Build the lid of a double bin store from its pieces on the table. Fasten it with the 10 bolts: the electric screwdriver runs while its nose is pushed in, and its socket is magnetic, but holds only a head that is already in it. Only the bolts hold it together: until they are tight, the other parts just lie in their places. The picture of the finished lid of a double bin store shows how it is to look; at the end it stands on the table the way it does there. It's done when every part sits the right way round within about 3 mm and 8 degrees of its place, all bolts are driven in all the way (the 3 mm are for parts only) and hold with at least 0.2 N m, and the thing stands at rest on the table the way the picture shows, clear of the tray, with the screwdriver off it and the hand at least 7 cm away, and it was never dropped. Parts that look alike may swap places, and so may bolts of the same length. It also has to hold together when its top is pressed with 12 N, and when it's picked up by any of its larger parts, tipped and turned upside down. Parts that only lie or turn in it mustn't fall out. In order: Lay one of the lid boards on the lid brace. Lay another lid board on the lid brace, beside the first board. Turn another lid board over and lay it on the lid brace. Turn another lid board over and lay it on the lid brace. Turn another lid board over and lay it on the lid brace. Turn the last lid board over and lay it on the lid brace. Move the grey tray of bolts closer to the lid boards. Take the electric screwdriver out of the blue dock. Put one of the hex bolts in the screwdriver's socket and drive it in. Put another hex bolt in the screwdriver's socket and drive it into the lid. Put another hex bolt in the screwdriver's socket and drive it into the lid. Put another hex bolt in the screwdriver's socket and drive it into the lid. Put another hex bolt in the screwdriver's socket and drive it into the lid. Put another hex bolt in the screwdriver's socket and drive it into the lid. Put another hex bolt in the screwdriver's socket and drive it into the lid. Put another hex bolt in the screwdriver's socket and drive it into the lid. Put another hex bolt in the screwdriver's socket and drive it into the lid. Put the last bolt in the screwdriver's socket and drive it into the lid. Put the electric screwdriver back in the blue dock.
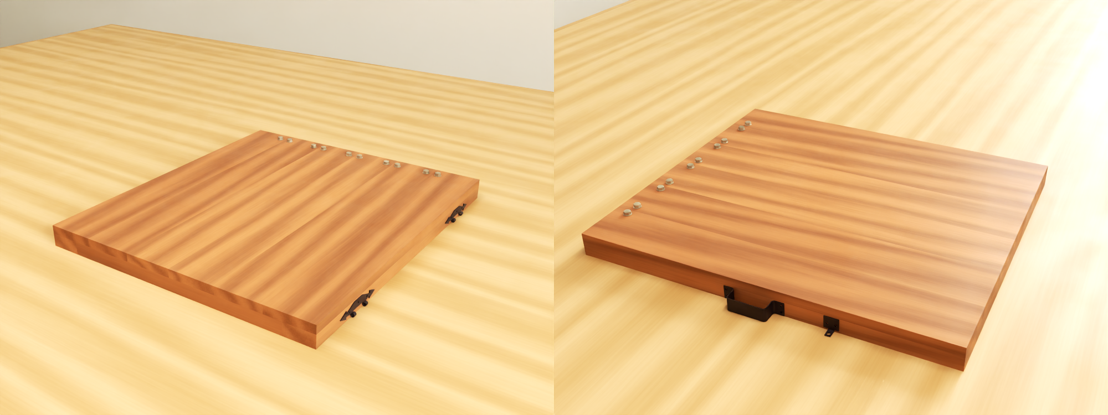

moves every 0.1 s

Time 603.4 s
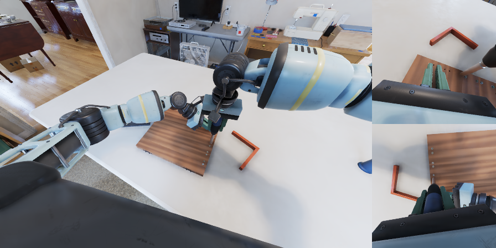C550 R527589323500600500403500525032e590527278 L533614341577561480475500403009e426570311 E514550

R500506500
hold
hold
R500506500
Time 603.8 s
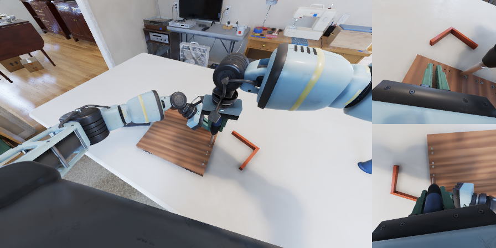C550 R527590323500600500403500525032e590527278 L533614341577561480475500403009e426570311 E514550

hold
hold
R500506500
hold
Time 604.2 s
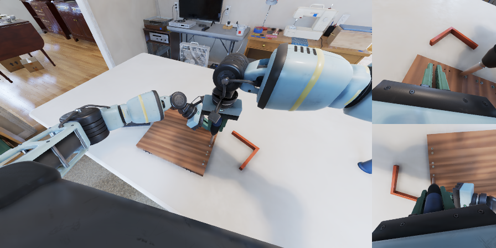C550 R527590323500600500403500525032e590527278 L533614341577561480475500403009e426570311 E514550

hold
hold
hold
hold
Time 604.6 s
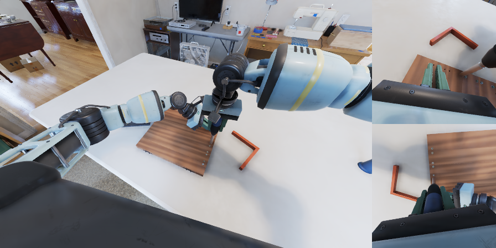C550 R527590323500600500403500525032e590527279 L533614341577561480475500403009e426570311 E514550

hold
hold
hold
hold
